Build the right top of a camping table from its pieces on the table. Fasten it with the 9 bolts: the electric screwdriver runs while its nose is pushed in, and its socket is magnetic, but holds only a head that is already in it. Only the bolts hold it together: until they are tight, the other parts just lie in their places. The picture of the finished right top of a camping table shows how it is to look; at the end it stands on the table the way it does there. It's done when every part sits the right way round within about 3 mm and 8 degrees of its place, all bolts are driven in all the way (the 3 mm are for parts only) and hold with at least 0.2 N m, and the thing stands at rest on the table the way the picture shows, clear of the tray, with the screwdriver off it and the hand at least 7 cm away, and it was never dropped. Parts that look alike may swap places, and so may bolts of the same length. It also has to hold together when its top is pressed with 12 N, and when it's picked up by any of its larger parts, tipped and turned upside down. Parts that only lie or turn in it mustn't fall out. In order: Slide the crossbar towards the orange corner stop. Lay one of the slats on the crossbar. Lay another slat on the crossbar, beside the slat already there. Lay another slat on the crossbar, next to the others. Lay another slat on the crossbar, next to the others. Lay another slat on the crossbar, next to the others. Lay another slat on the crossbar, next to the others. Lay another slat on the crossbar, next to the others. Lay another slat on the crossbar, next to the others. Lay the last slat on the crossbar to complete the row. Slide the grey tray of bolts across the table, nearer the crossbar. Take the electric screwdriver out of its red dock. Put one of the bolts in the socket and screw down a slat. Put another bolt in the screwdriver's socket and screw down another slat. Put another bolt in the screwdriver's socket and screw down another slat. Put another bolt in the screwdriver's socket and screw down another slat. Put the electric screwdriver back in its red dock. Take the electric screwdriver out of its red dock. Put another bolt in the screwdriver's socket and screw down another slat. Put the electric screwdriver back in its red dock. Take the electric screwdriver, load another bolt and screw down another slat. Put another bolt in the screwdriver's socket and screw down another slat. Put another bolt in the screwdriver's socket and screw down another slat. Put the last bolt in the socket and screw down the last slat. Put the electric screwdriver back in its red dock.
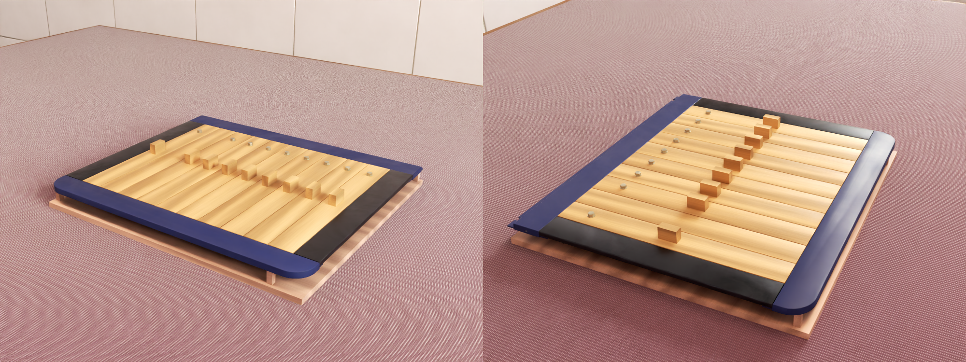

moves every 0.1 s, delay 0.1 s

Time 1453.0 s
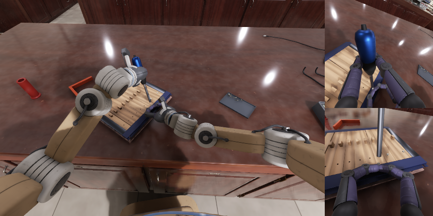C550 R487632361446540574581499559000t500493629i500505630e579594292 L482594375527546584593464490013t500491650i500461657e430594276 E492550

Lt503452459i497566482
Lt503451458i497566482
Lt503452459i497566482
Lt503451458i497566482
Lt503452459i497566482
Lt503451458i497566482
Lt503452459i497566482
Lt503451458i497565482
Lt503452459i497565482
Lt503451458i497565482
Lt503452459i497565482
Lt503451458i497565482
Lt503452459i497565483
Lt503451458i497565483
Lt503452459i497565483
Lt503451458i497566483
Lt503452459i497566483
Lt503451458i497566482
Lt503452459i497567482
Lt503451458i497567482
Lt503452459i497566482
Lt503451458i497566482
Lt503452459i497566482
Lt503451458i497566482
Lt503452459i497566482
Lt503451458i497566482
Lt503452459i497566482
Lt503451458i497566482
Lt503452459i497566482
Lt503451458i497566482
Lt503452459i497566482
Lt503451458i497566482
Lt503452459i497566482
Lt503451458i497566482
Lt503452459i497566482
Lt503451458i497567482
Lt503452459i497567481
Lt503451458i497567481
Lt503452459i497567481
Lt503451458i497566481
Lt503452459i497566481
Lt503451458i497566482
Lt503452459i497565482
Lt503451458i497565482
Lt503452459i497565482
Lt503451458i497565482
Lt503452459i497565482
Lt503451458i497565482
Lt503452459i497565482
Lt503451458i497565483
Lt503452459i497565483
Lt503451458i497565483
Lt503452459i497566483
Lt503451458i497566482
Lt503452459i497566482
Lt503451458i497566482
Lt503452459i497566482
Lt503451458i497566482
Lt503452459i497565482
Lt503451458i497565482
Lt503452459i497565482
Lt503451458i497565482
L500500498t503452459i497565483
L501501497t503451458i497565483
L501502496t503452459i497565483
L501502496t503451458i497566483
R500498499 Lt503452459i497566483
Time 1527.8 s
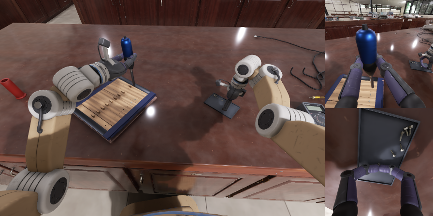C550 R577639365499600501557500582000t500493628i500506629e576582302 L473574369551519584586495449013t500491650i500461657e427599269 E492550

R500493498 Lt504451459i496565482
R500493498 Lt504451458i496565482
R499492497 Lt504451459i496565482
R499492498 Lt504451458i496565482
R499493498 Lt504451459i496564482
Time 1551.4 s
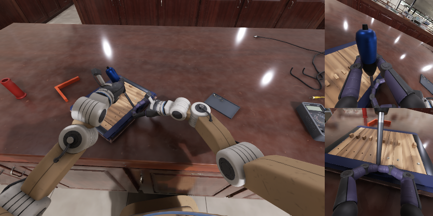C550 R468632359416539538541499591000t500492630i500504628e549599284 L459598366515531594591458500013t500491650i500461657e417605260 E492550

Lt504452459i495564483
Lt504451458i495564483
Lt504452459i495564483
Rt500504498 Lt504451458i495564483
Lt504452459i495564483
Lt504451458i495564483
Lt504452459i495564483
Lt504451458i495564483
Lt504452459i495564483
Lt504451458i495564483
Lt504452459i495564483
Lt504451458i495564483
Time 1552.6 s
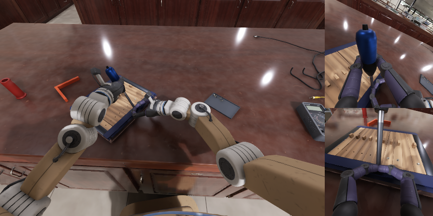C550 R468632359416539538541499591000t500492630i500504628e549599284 L459597366515531594591458500013t500491650i500461657e416605260 E492550

Lt504452459i495564483
Lt504451458i495564483
Lt504452459i495564483
Lt504451458i495564483
Lt504452459i495564483
Lt504451458i495564483
Lt504452459i495564483
Lt504451458i495564483
Lt504452459i495564483
Lt504451458i495564483
Lt504452459i495564483
Lt504451458i495564483
Lt504452459i495564483
Lt504451458i495564483
Lt504452459i495564483
Lt504451458i495564483
Lt504452459i495564483
Lt504451458i495564483
Lt504452459i495564483
Lt504451458i495564483
Lt504452459i495564483
Lt504451458i495564483
Lt504452459i495564483
Lt504451458i495564483
Lt504452459i495564483
Lt504451458i495564483
Lt504452459i495564483
Lt504451458i495564483
Lt504452459i495564483
Lt504451458i495564483
Lt504452459i495564483
R500499499 Lt504451458i495564483
Rt500501498i500499500 Lt504452459i495564483
Rt500497499i500505501 Lt504451458i495564483
Rt500493500i500510502 Lt504452459i495564483
Rt500493501i500511503 Lt504451458i495564483
L501499499t504452459i495564483
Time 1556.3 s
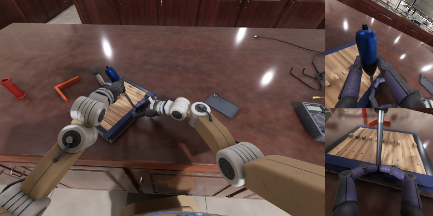C550 R468632359416539538541499591006t500488630i500510630e549599284 L459597365515532594591458500013t500491650i500461657e417605260 E492550

Rt500498500i500503501 Lt504451457i495564483
Ri500501500 Lt504452459i495564483
Lt504451457i495564483
L500497499t504452459i495564483
L499496500t504451457i495564483
L498494500t504452459i495564483e496497504
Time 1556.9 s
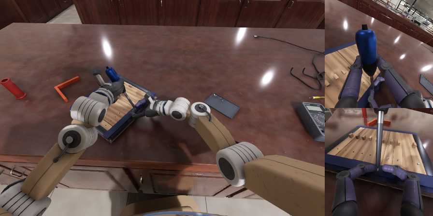C550 R468632359416539538541499591014t500485630i500515631e549599283 L459597365515532594591458500013t500490650i500461657e417605260 E492550

L497493500501500502500t504451458i495564483
L499492500502501504500t504452459i495564483
L501491499503503506500t504451457i495564482
R500497499 L505491497504504508500t504452459i495564482
R500497499499500499500 L507492496505505510500t504451457i495564483
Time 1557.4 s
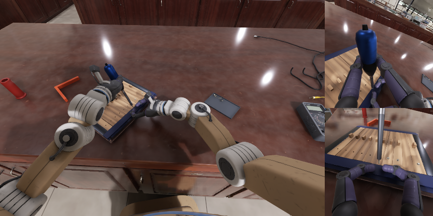C550 R468632359416539538541499591014t500485630i500515631e549599283 L458594366515529594594465495012t500491650i500462657e414603261 E492550

L509495496506505511500t504452459i495563483
L510497495506506512500t504451457i495563483
L510498495506506512500t504451459i495563483
L508499495505505511500t504451457i495563483
L506500496504504509500t504451459i495563483
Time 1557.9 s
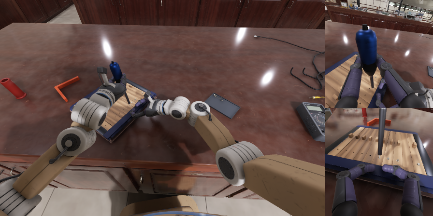C550 R467632359416540537541499591014t500485630i500515631e549599284 L462593364519523595597484484012t500491650i500462657e411602261 E492550

L504500497504503507500t504451458i495563483
L503500498503502504500t504451459i495563483
L501501498501502503500t504451458i495563484
R501498498 Lt504451459i495562484
Lt504451458i495563484
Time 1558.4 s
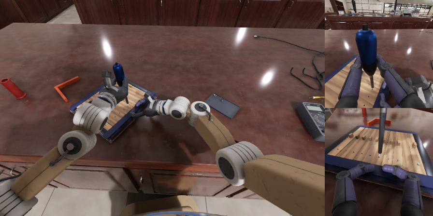C550 R467632359416540537541499591014t500485630i500515631e549599284 L464594364522521595598494479014t500491650i500461657e409602261 E492550

Lt504452459i495564484
Lt504451458i495564483
Lt504452459i495564483
Lt504451458i495564483
R500498499 Lt504452459i495564483
Lt504451457i495563483
Lt504452459i495563483
Lt504451457i495563483
Lt504452459i495563483
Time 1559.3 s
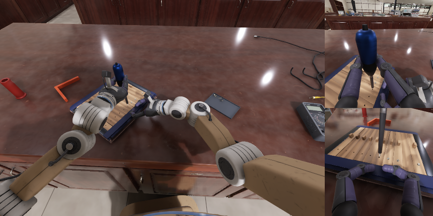C550 R467632359416540537541499591014t500485630i500515631e549599284 L464594364522521595598494479012t500490650i500462657e409602261 E492550

Lt504451457i495563483
Lt504452459i495563484
Lt504451457i495563484
Lt504452459i495563484
Lt504451457i495564484
Lt504452459i495564483
Lt504451458i495564483
Lt504452459i495565483
Lt504451458i495564483
Lt504452459i495564483
Lt504451457i495564483
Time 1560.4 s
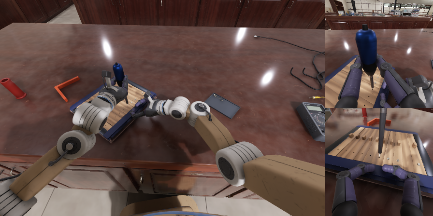C550 R467632359416540537541499591014t500485630i500515631e549599284 L464594364522521595598494479013t500491650i500461657e409602261 E492550

Lt504452459i495564483
Lt505451457i495564483
Lt504452459i495564483
Lt505451457i495564483
Lt504452459i495564483
Lt505451457i495564483
Lt504452459i495564483
Lt505451457i495564483
Lt504452459i495564483
Lt505451457i495564483
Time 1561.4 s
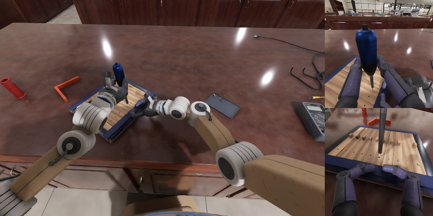C550 R467632359416540537541499591014t500485630i500515631e549599284 L464594364522521595598494479013t500490650i500461657e409602261 E492550

Lt504452459i495564483
Lt505451457i495564483
Lt504452459i495564483
Lt505451457i495563483
Lt504452459i495563483
Lt505451457i495563483
Lt504452459i495563483
Lt505451457i495563483
Lt504452459i495563484
L500498498t505451457i495563484
L499499498t505452459i495563484
L499501498t505451457i495564484
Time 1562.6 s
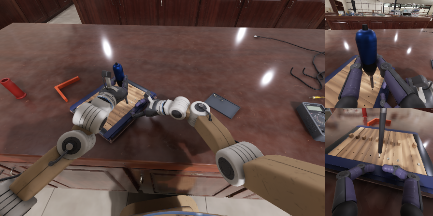C550 R467632359416540537541499591014t500485630i500515631e549599284 L463594363522521595598494479013t500490650i500460657e409602260 E492550

L500502499t505452459i495564483
L501502499t505451457i495564483e499498501
L501501499t505452459i495565483
L501500499t505451457i495564483
L501501498t505452459i495564483
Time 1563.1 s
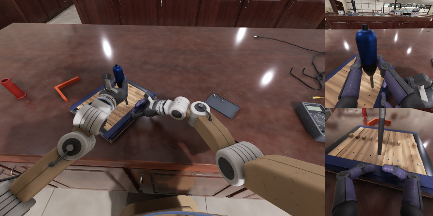C550 R467632359416540537541499591014t500485630i500515631e549599284 L463596364522520595598494479013t500490650i500461657e409602260 E492550

L501501498t505451457i495564483
L501501499t505452459i495564483
L501500499t505451457i495564483
L500500499t505452459i495563483
Lt505451457i495563483
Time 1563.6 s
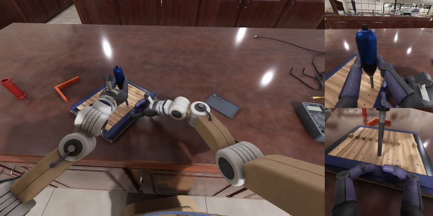C550 R467632359416540537541499591014t500485630i500515631e549599284 L463597363522520595598494479013t500490650i500461657e409602260 E492550

Lt505452459i495563483
L501498499t505451457i495563483
Lt505452459i495563483
Lt505451457i495563484
Lt505452459i495563484
Lt505451457i495563484
Lt505452459i495564484
Lt505451457i495564483
Lt505452459i495564483
Lt505451458i495565483
Lt505452459i495564483
Lt505451457i495564483
L501501498t505452459i495564483
L501504498t505451457i495564483
L501507499t505452459i495564483
L501507499t505451457i495564483
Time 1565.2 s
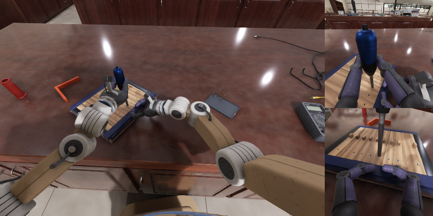C550 R467632359416540537541499591014t500485630i500515631e549599284 L463598364522520596598494479013t500490650i500461657e409603259 E492550

Lt505452459i495564483
L500505499t505451457i495564483
Lt505452459i495564483
L500504499t505451457i495564483
Lt505452459i495564483
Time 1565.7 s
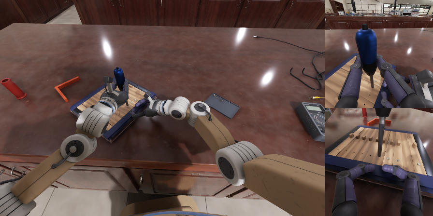C550 R467632359416540537541499591014t500485630i500515631e549599284 L463599364522520596598494479013t500490650i500461657e409603260 E492550

Lt505451457i495563483
Lt505452459i495563483
Lt505451457i495563483
Lt505452459i495563483
Lt505451457i495563483
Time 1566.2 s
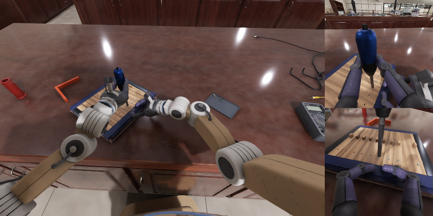C550 R467632359416540537541499591014t500485630i500515631e549599284 L463599364522520596598494479012t500490650i500462657e409603259 E492550

L500504498t505452459i495563484
Lt505451457i495563484
Lt505452459i495563484
Lt505451457i495564484
Lt505452459i495564483
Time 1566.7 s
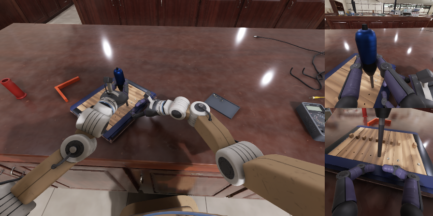C550 R467632359416540537541499591014t500485630i500515631e549599284 L463599364522520596598494479013t500490650i500460657e409603259 E492550

Lt505451457i495564483
Lt505452459i495564483
L501504499t505451457i495564483
Lt505452459i495563483
L500503498500501500500t505451457i495563483
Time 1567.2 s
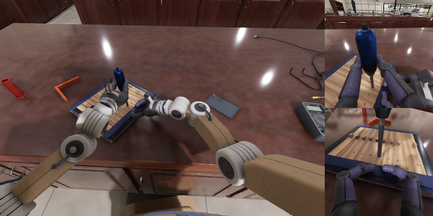C550 R467632359416540537541499591014t500485630i500515631e549599284 L463600364522520596598494479012t500490650i500461657e409603259 E492550

L500503498t505452459i495563483
Lt505451457i495563483
Lt505452459i495563483
Lt505451457i495563483
Lt505452459i495563484
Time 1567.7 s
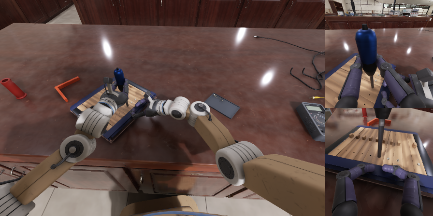C550 R467632359416540537541499591014t500485630i500515631e549599284 L463600364522520595597494478012t500490650i500462657e408603259 E492550

L500503499t505451457i495563484
L500504499t505452459i495563484
Lt505451457i495564484
Lt505452459i495564483
Lt505451457i495564483
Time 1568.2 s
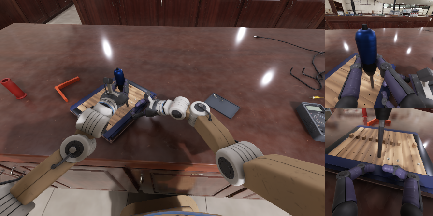C550 R467632359416540537541499591014t500485630i500515631e549599284 L463600364522520595597494478013t500490650i500460657e408603259 E492550

Lt505452459i495565483
Lt505451457i495564483
Lt505451459i495563483
Lt505451457i495563483
Lt505451459i495563483
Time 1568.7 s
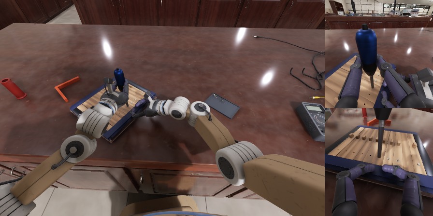C550 R467632359416540537541499591014t500485630i500515631e549599284 L463600364522520596598494479013t500491650i500461657e409603259 E492550

Lt505451457i495563483
L500504499t505451459i495563483
Lt505451457i495563483
Lt505451459i495563484
Lt505451457i495563484
Lt505451459i495563484
Lt505451457i495564484
Lt505451459i495564483
Lt505451457i495564483
Lt505451459i495564483
Lt505451458i495564483
Lt505451459i495563483
Lt505451458i495563483
Lt505451459i495563483
Lt505451457i495563483
Lt505451459i495563483
Lt505451457i495563483
Lt505451459i495563483
Lt505451457i495563484
Lt505451459i495563484
L501502498t505451457i495563484
L501500498t505451459i495564484
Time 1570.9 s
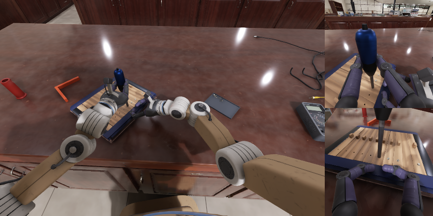C550 R467632359416540537541499591014t500485630i500515631e549599284 L463600364523520595597494478014t500491650i500461657e408603259 E492550

L500497499t505451457i495564483
L500494499t505452459i495564483
R501497499 L500492499t505451458i495564483
R501496498 L501489499t505452459i495564483
R501495498 L501488499t505451458i495563483
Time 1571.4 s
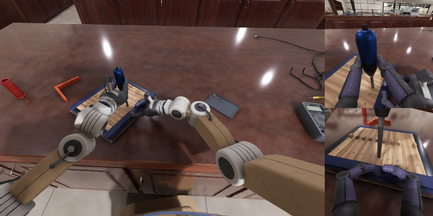C550 R467632359416540537541500591014t500485630i500515631e549599284 L463598363522520595597494478013t500491650i500462657e409603259 E492550

R500495498 L501492498500501500500t505451459i495563483
R500496499 Lt505451457i495563483
L500497499500500500500t505451459i495563483
Lt505451458i495563483
Lt505451459i495563483
Lt505451457i495563483
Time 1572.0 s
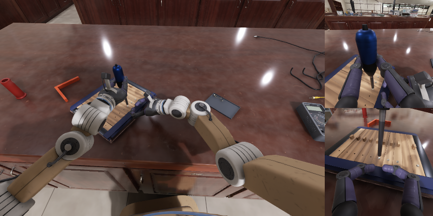C550 R467631359416540537541499591014t500485630i500515631e549599283 L463596363523520595597494478013t500491650i500462657e408602260 E492550

Lt505451459i495563483
Lt505451457i495563483
Lt505451459i495563483
Lt505451457i495563483
Lt505452459i495563484
Lt505451457i495563484
Lt505452459i495563484
Lt505451457i495564483
Lt505452459i495564483
Lt505451457i495564483
Lt505452459i495564483
Lt505451457i495563483
Lt505452459i495563483
Lt505451457i495563483
Lt505452459i495563483
Lt505451457i495563483
Lt505452459i495563483
Lt505451457i495563483
Lt505452459i495563483
Lt505451457i495563483
Lt505452459i495563484
Lt505451457i495563484
Lt505452459i495563484
Lt505451457i495564483
Lt505452459i495564483
Lt505451457i495564483
Lt505452459i495564483
Lt505451457i495563483
Lt505452459i495563483
Lt505451457i495563483
Lt505452459i495563483
Lt505451457i495563483
Lt505452459i495563483
Lt505451457i495563483
Lt505452459i495563483
Lt505451457i495563484
Lt505452459i495563484
Lt505451457i495563484
Lt505452459i495564483
Lt505451457i495564483
Lt505452459i495564483
Lt505451457i495564483
Lt505452459i495563483
Lt505451457i495563483
Lt505452459i495563483
Lt505451457i495563483
Lt505452459i495563483
Lt505451457i495563483
Lt505452459i495563483
Lt505451457i495563483
Lt505452459i495563483
Lt505451457i495563484
Lt505452459i495563484
Lt505451457i495563484
Lt505452459i495564483
Lt505451457i495564483
R501496499 L501495499t505452459i495564483
R503493498 L501492499t505451457i495564483
R506488497 L500488499t505452459i495563483
R510483495 L499485499t505451457i495563483
R514477494 L494482501500499501500t505452459i495563483
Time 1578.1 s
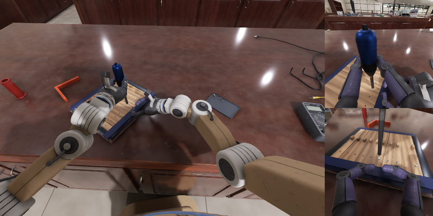C550 R468629359417540538541499591014t500485630i500515631e550600283 L463594363523520595597493478012t500490650i500461657e408602260 E492550

R518474494 L488481503500497501500t505451457i495563483
R524470494 L480484506500496501500t505452459i495563483e491492507
R529467494 L474488508500494502500t505451457i495563483
R531464493 L467490510501493502500t505452459i495563483
R532464494e520495513 L464493510501493502500t505451457i495563483
